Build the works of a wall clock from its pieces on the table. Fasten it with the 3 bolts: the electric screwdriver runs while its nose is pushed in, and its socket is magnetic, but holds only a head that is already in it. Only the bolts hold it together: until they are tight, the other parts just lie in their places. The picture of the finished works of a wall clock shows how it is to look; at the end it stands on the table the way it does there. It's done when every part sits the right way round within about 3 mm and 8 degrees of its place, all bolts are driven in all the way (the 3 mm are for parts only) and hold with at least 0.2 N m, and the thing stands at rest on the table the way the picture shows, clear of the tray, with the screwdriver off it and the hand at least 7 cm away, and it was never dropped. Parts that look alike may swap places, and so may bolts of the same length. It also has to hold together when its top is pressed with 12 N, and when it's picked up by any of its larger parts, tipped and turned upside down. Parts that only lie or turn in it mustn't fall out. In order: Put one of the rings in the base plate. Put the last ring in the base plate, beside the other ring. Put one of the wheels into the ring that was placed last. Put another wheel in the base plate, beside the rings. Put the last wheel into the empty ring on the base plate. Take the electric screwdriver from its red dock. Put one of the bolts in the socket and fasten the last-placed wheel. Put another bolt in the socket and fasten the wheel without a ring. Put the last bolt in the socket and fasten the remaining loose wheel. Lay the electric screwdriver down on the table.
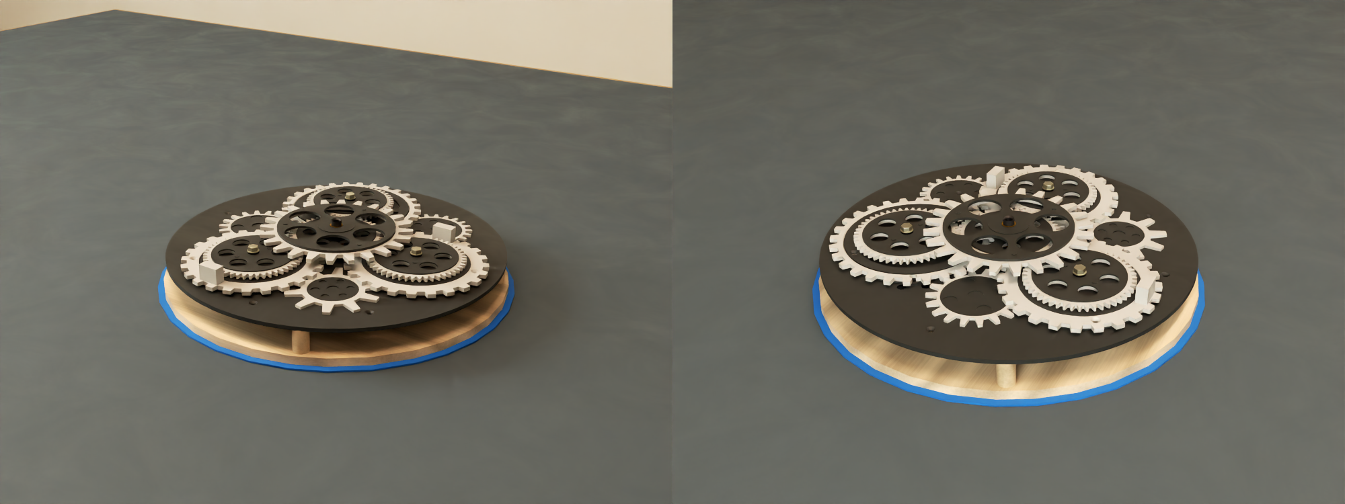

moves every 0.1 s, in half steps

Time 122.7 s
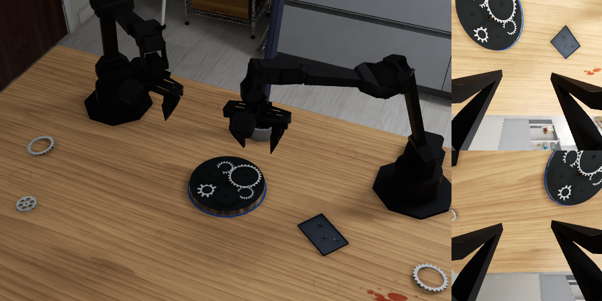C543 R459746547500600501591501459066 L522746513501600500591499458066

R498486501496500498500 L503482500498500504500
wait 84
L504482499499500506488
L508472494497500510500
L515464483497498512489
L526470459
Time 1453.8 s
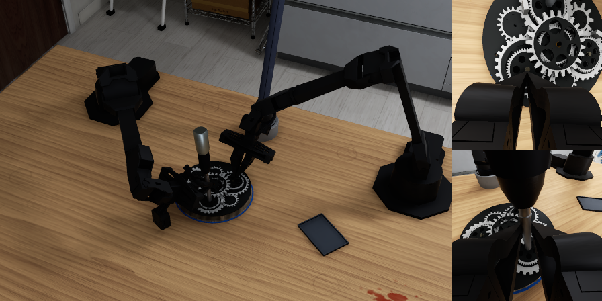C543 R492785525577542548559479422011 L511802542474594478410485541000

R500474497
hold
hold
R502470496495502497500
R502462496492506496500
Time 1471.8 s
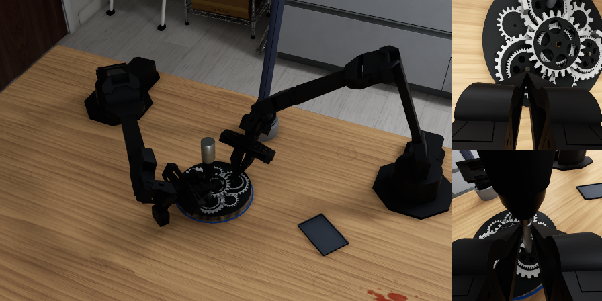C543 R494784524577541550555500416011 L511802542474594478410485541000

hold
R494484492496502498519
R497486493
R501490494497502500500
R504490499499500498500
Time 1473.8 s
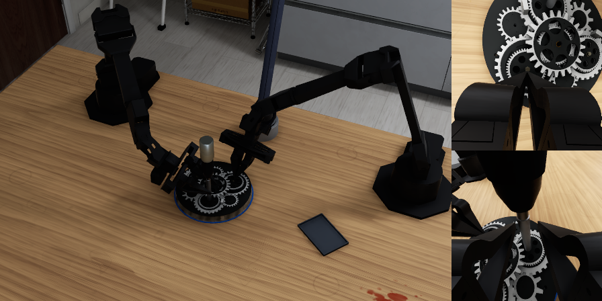C543 R492786520580549466458505409030 L511802542474594478410485541000

R491464502495564504500
R491466505497548502473
R493464503496530501500
R495462504496516498500
hold
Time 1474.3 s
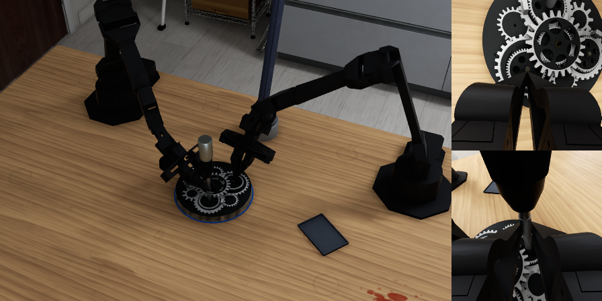C543 R490787520563553444432504427011 L511802542474594478410485541000

hold
hold
hold
hold
R503462498
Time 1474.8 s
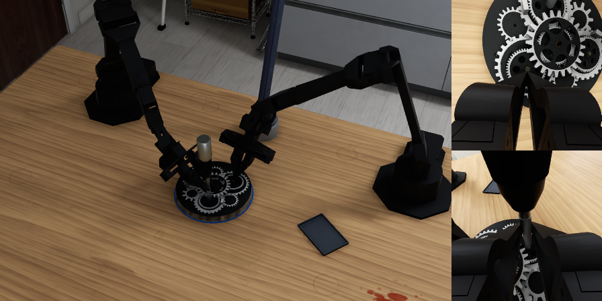C543 R490787521563553443431504428011 L511802542474594478410485541000

R505468493493496498500
R510480490495488497500
R513482487495472497500
R517482486493456495500
R515480490492442496500
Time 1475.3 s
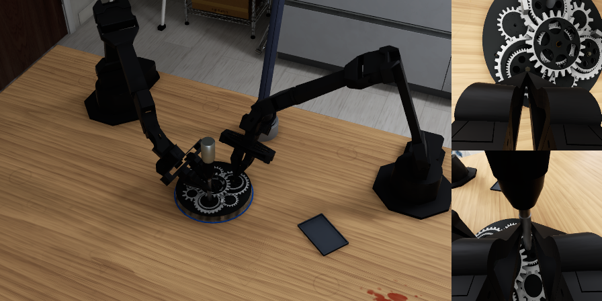C543 R491786520571553453443504418011 L511802542474594478410485541000

R516480495492434496500
R513480497492432499500
R513480500490430497500
R511480501489430499500
R510480503490428497500
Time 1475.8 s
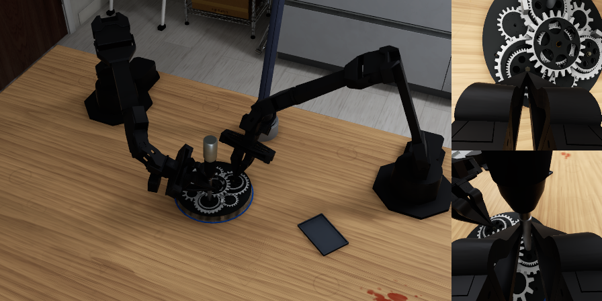C543 R493785521585551489486502401011 L511802542474594478410485541000

R510480503490428497500
R508478504490428497500
R507478505490430497500
R506476508489430496500
R503478507489434496500
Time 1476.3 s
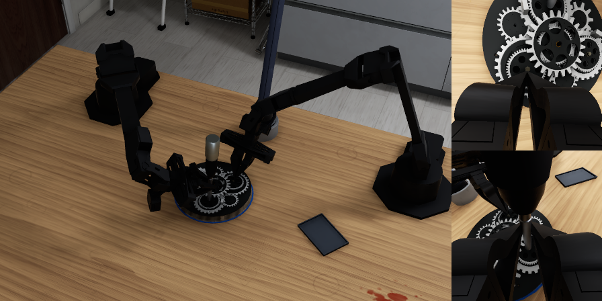C543 R494785523581551528533500406011 L511802542474594478410485541000

R503478507490442497500
R502478506490458497500
R501478502493474498500
hold
hold
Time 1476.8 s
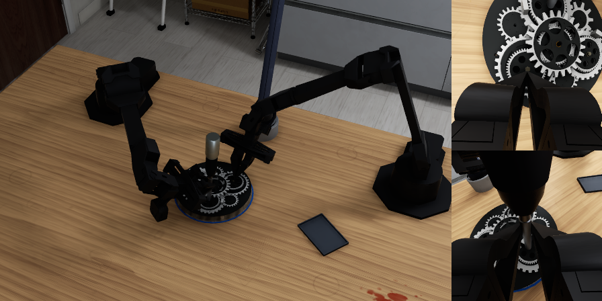C543 R494785525573551545554498416011 L511802542474594478410485541000

hold
hold
hold
hold
hold
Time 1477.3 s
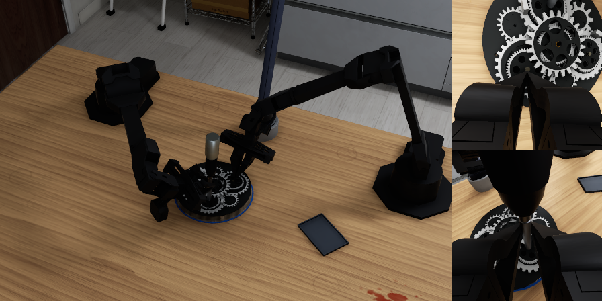C543 R494785525573551545554498416011 L511802542474594478410485541000

hold
hold
hold
hold
hold
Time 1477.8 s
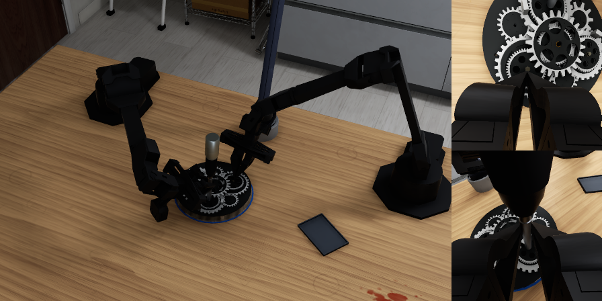C543 R494785525573551545554498416011 L511802542474594478410485541000

hold
hold
hold
hold
hold
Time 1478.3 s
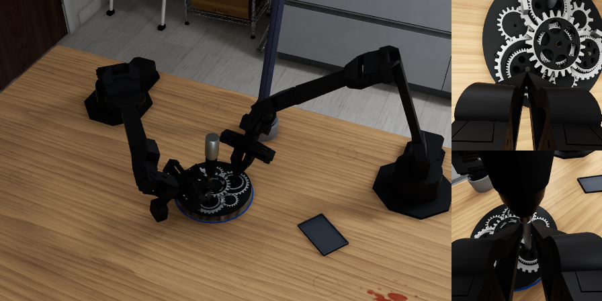C543 R494785524573551545554498416011 L511802542474594478410485541000

hold
hold
hold
hold
hold
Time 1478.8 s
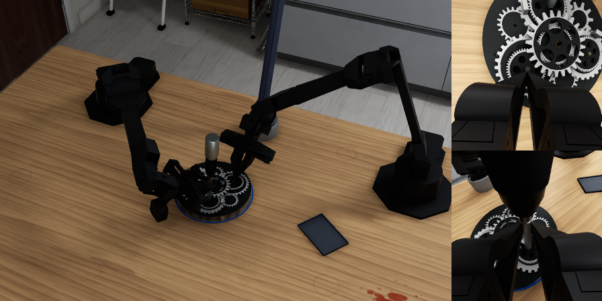C543 R494785524573551545554498416011 L511802542474594478410485542000

L527552499502496483500
hold
hold
hold
hold
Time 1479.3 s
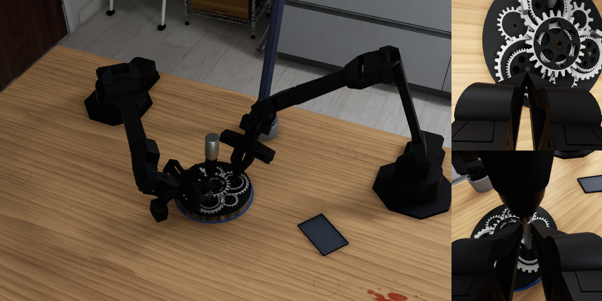C543 R494785524573551545554498416011 L511802542474594478410485542000

hold
hold
hold
hold
hold
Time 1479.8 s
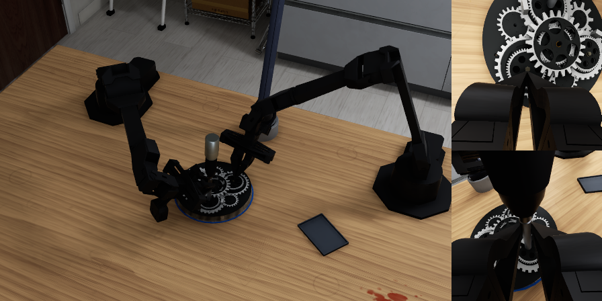C543 R494785524573551545554498416011 L511802542474594478410485542000

hold
hold
hold
hold
hold
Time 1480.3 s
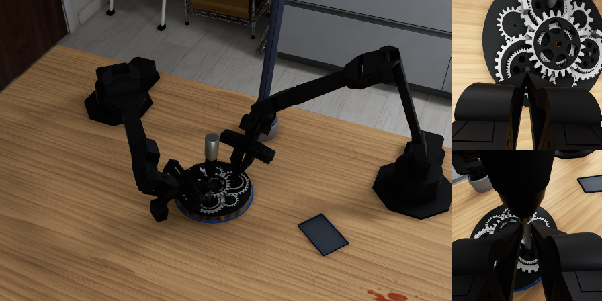C543 R494785524573551545554498416011 L511802542474594478410485541000

hold
hold
hold
hold
hold
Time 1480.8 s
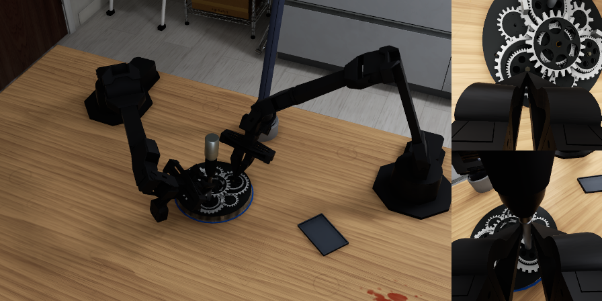C543 R494785524573551545554498416011 L511802542474594478410485541000

hold
hold
hold
hold
hold
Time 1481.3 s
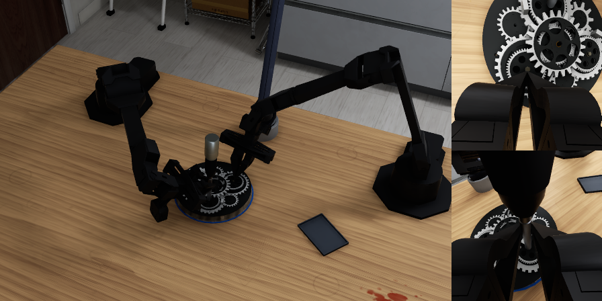C543 R494785524573551545554498416011 L511802542474594478410485541000

R502482499495498497519
R503486498496500498500
R502492496
hold
R502490496497502500500
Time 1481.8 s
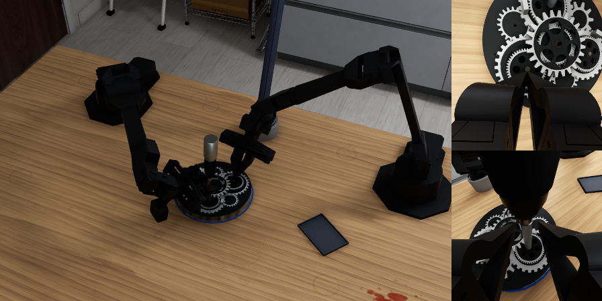C543 R494785524573551545554498416030 L511802542474594478410485541000

R500476497496506498500
R496460498492512496500
R498450494492526493500
R497436487488544492500
R498434481488560489500
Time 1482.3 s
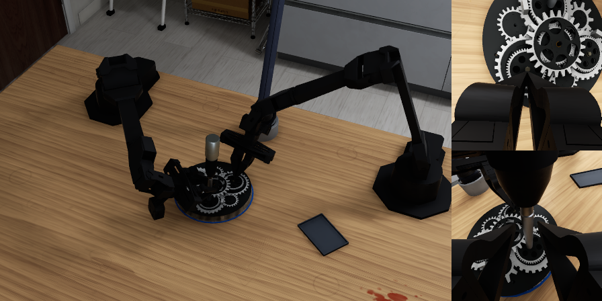C543 R494786524579550535541499409030 L511802542474594478410485541000

R496444483490572490500
R495450484489578493500
R496452488490580497500
R494454489492580499500
R494456492490580500500
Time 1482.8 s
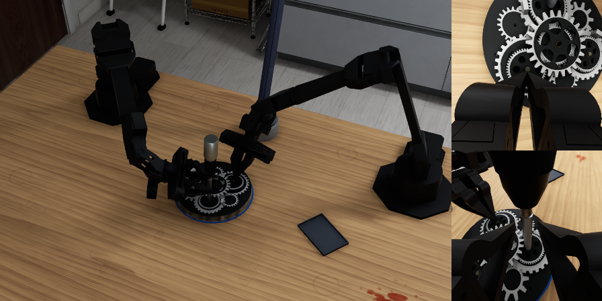C543 R493786521586550491490498401030 L511802542474594478410485541000

R493460495490580500500
R491462495491580502500
R490464497493576501500
R489466499494572499484
R491466502496558501500
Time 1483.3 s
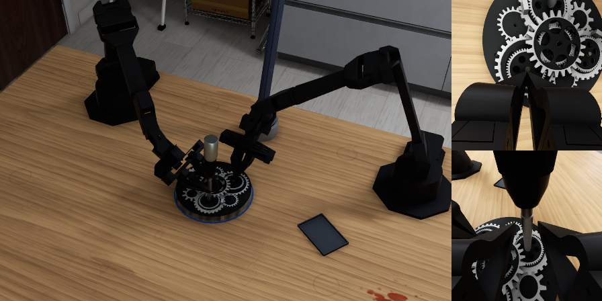C543 R491786520569552449443496418025 L511802542474594478410485541000

R491468505497544500470
hold
hold
hold
hold
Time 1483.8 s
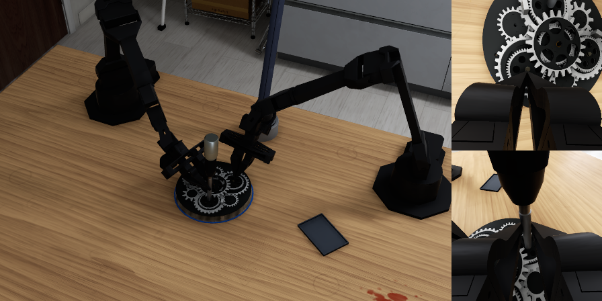C543 R490787521560554441431497427011 L511802542474594478410485541000

R502462499
hold
hold
R505462496
R508470494493494498500
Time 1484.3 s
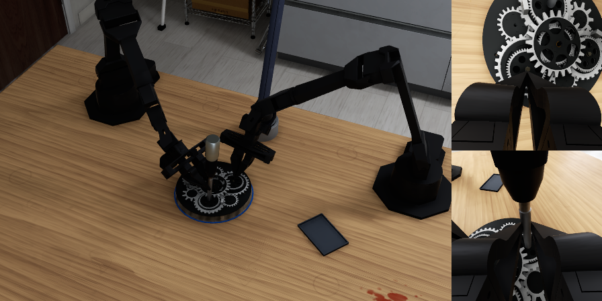C543 R490787521560554441431497428011 L511802542474594478410485541000

R513480490495486497500
R516480488495470497500
R518478488492454496500
R517478492490442497500
R516478495490434497500
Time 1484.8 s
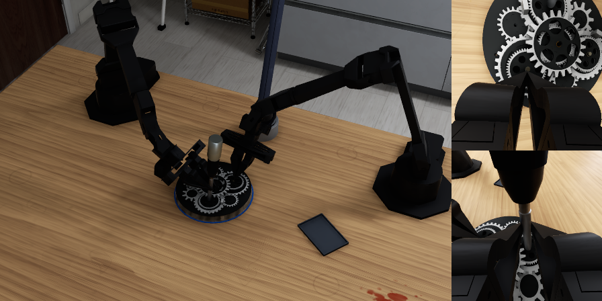C543 R492787521573553456450496413011 L511802542474594478410485541000

R513478497490430497500
R512478498489428499500
R510476500488426497500
R508476501486426498500
R510476503488428497500
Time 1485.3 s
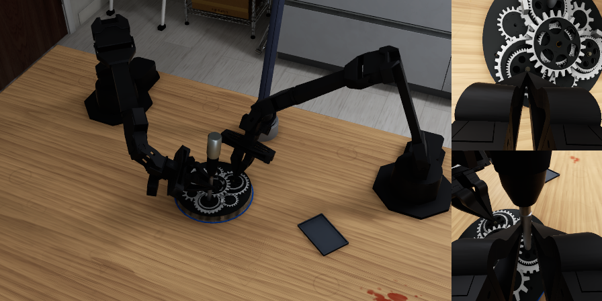C543 R493786522586551493496494400011 L511802542474594478410485541000

R508476504488428497500
R509476505488428497500
R511476507488428494500
R508476507488434494500
R508476507489442496500
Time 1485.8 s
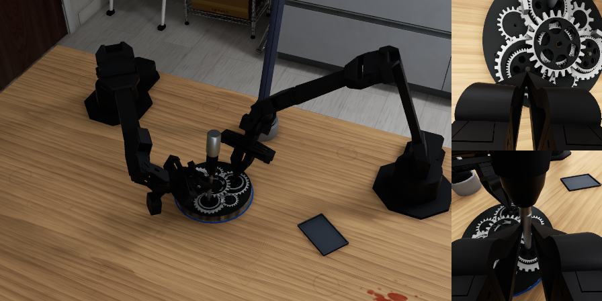C543 R493785524580551531540491409011 L511802542474594478410485541000

R507478505489458496500
R508480504491474495500
R508480501493486495500
hold
R511480501
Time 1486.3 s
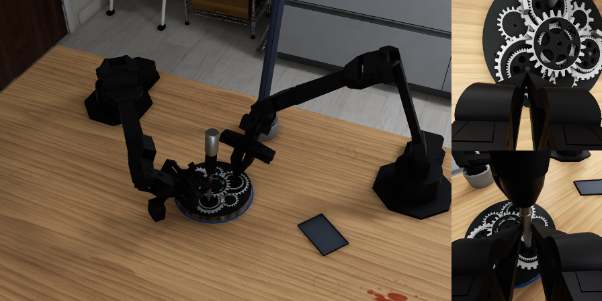C543 R493785524575552541552490415011 L511802542474594478410485541000

hold
hold
hold
hold
hold
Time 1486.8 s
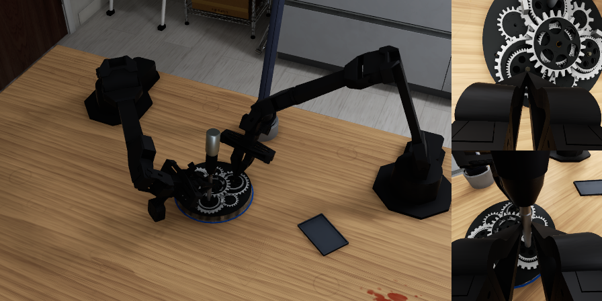C543 R493785524576551541552490415011 L511802542474594478410485541000

L527552499500496484500
hold
hold
hold
hold
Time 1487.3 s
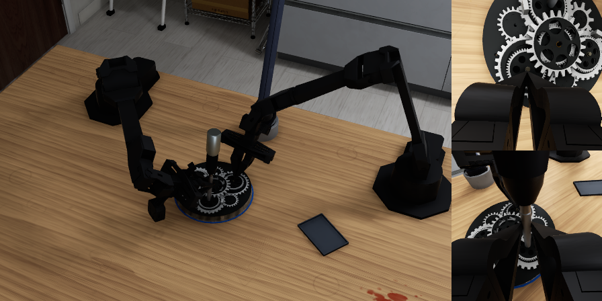C543 R493785524576551541552490415011 L511802542474594478410485541000

hold
hold
hold
hold
hold
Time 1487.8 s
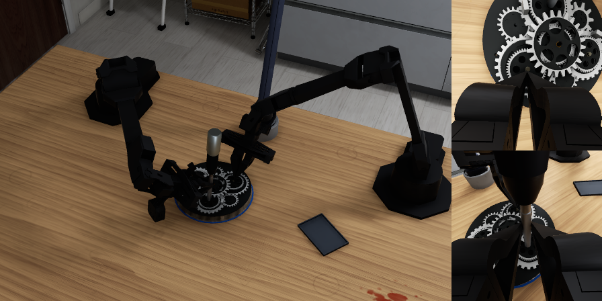C543 R493785524576551541552490415011 L511802542474594478410485541000

hold
hold
hold
hold
hold
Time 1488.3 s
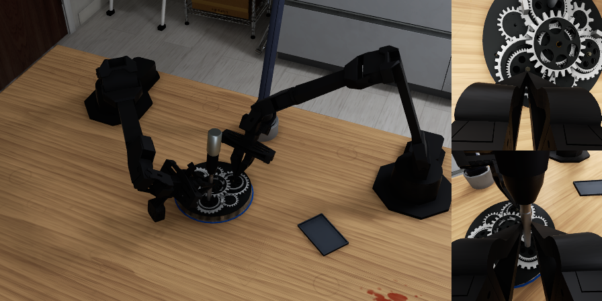C543 R493785524576551541552490415011 L511802542474594478410485541000

hold
hold
hold
hold
hold
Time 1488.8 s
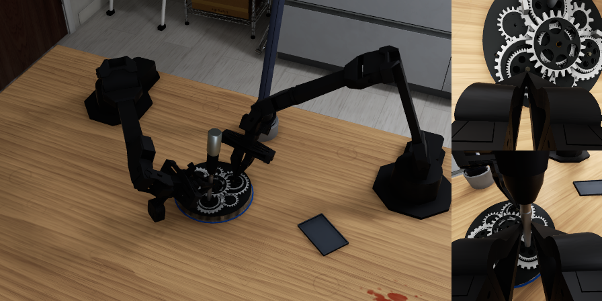C543 R493785524576551541552490415011 L511802542474594478410485541000

hold
hold
hold
hold
hold
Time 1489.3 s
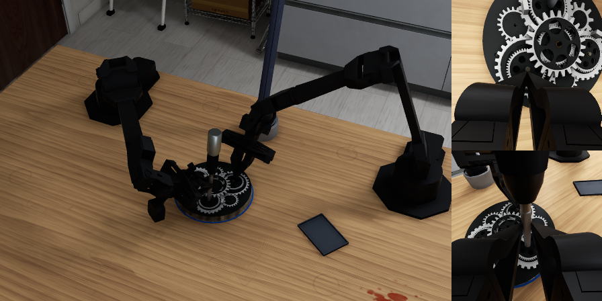C543 R493785524576551541552490415011 L511802542474594478410485541000

hold
hold
hold
hold
hold
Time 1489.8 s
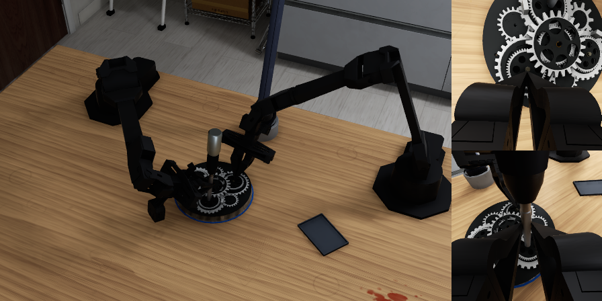C543 R493785524576551541552490415011 L511802542474594478410485541000

hold
hold
hold
hold
hold
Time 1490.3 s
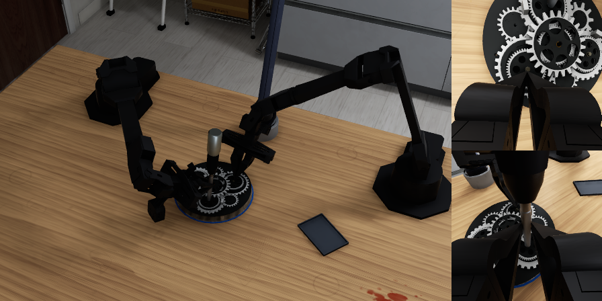C543 R493785524576551541552490415011 L511802542474594478410485541000

hold
hold
hold
hold
R512484503495496497519
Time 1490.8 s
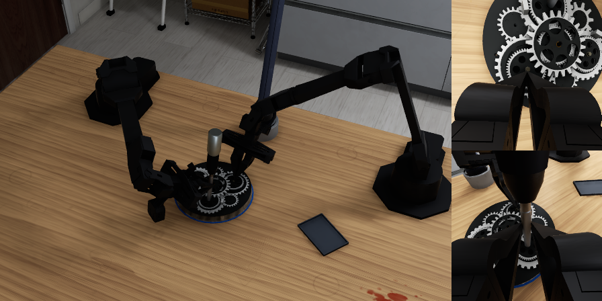C543 R493785524576551541552490415011 L511802542474594478410485541000

R510488500496498498500
R507490497497500500500
R502492493
R499482493497504500500
R499464493493508498500
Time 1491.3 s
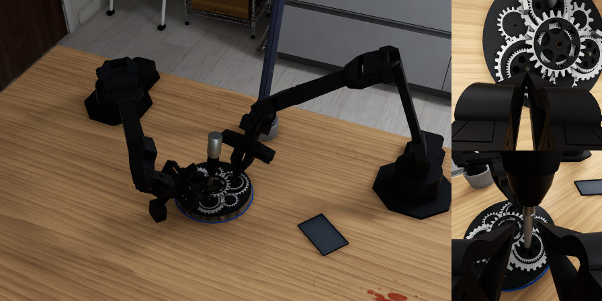C543 R494786524575551541552491415030 L511802542474594478410485541000

R499454493492520496500
R501448492491536495500
R503438490488554494500
R504440489488566494500
R503448490488574494500
